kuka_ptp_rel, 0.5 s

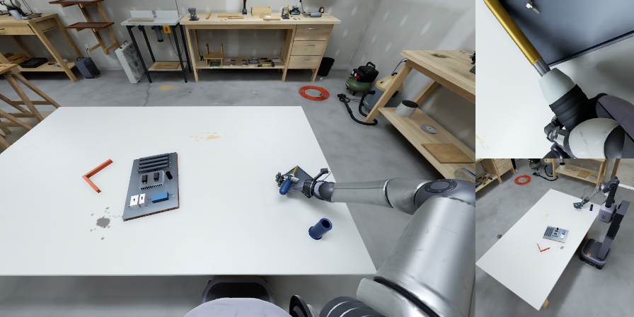R joints 108 52 17 94 -119 36 -144, 533 -184 828, 67 72 17, -2 24 -97, 0, tips 14 55 98, 17 61 105, 4 32 102, -10 44 100. Torso joints 736. Base. Head 0 50. Camera 129 -2 1405, 65 0 -76, 0 -100 0

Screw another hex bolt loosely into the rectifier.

PTP_REL {A1 7.19, A2 -8.70, A3 -8.84, A4 0.72, A5 -5.51, A6 -2.58, A7 9.89}
